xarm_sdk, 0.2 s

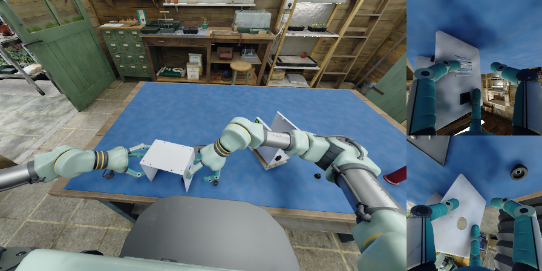R 371 55 80, -11 53 -84, -97 -24 -2, 67, tips 0 -40 145, 37 22 146, -35 23 145. L 413 265 84, 51 -60 -61, 51 79 -35, 66, tips 0 43 146, 37 -15 145, -37 -15 145. Base. Head 5 47. Camera 103 8 574, 68 6 -73, 9 -100 0
right.set_servo_cartesian([371.3, 54.9, 80.0, -178.5, 32.8, -75.3])
right.set_gripper_position(400)
right.move_thumb(0.0, -39.9, 144.6)
right.move_index(36.8, 21.7, 145.7)
right.move_middle(-34.9, 23.1, 145.0)
left.set_servo_cartesian([412.9, 265.4, 83.7, -150.3, 45.2, 169.1])
left.set_gripper_position(393)
left.move_thumb(0.0, 42.6, 145.8)
left.move_index(36.9, -15.3, 144.6)
left.move_middle(-36.9, -15.1, 144.7)
base.move(0.0, 0.0, 0.0)
head.move(5.0, 46.6)

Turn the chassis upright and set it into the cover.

right.set_servo_cartesian([372.1, 63.9, 87.4, -177.9, 33.6, -73.9])
right.set_gripper_position(452)
right.move_thumb(0.0, -50.4, 146.6)
right.move_index(37.0, 21.9, 145.8)
right.move_middle(-41.4, 18.1, 145.5)
left.set_servo_cartesian([413.5, 259.3, 88.2, -150.0, 45.2, 169.1])
left.set_gripper_position(473)
left.move_index(40.9, -28.8, 146.6)
left.move_middle(-41.4, -29.6, 146.7)
base.move(0.0, 0.2, 0.0)
